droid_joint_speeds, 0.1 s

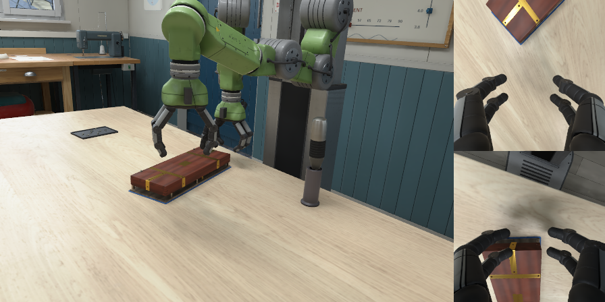R joints -50 -55 87 74 50 -135 -8, 265 23 56, 1 0 -100, -32 95 0, 58, tips 18 -37 137, 18 37 137, -18 37 137, -18 -37 137. L joints 5 12 79 20 57 -144 27, 581 240 171, 0 -1 -100, -91 42 0, 76, tips 19 46 147, 18 -46 146, -18 -46 146, -18 46 147. Torso joints 649. Base. Camera 1007 876 423, -62 -72 -32, -77 64 5

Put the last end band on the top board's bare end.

[-0.03, 0.16, -0.28, -0.01, -0.17, 0.25, -0.14, 0.54, 0.000, 0.000, 0.000, 0.000, 0.000, 0.000, 0.000, 0.000, 0.000, 0.000, 0.000, 0.000, 0.00, -0.03, 0.14, -0.21, -0.17, 0.22, -0.17, 0.40, 0.000, 0.000, 0.000, 0.000, 0.000, 0.000, 0.000, 0.000, 0.000, 0.000, 0.000, 0.000, 0.016, 0.000, 0.000, 0.00]
